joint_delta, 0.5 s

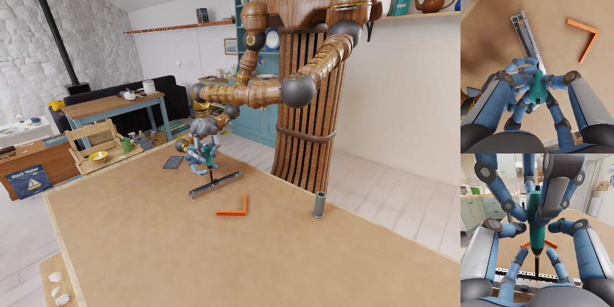R joints 73 19 -75 77 109 -86 38, 599 -120 159, 9 100 0, 70 -6 -71, 68, tips 0 -44 179, 44 0 179, 0 43 179, -44 0 179. L joints 12 75 -95 94 74 -86 4, 599 -118 226, -1 -1 -100, -19 98 0, 29, tips 0 25 178, 23 0 178, -1 -24 178, -26 1 178. Torso joints 454. Base. Camera 1161 658 737, -59 -65 -49, -71 70 -7

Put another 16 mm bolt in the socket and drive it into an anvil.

R504505489499507505497489t500506500i495500500m500495500r506500500 L500500500500500500500485t496468479i463503474m501543468r542500471 B500500500
